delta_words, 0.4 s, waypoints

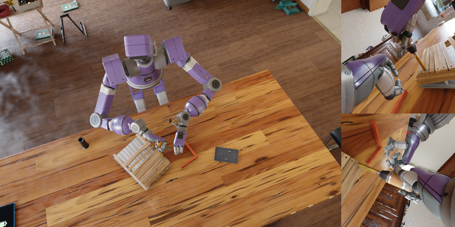R -152 1437 624, 15 37 -92, 98 4 18, 0, tips 66 96 79, 21 31 75, 5 28 62, -11 27 54. L -69 1531 684, -8 89 -45, 16 46 88, 3, tips 17 -34 107, 18 -60 107, 6 -43 74, -10 -40 66. Base. Camera 2397, -6 84 53, 100 7 0

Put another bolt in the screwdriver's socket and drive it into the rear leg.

R down 3 tipaway 0t499500501i500500495m501502497r500503496 L right 0t500500500i499500500m500500499r500500500
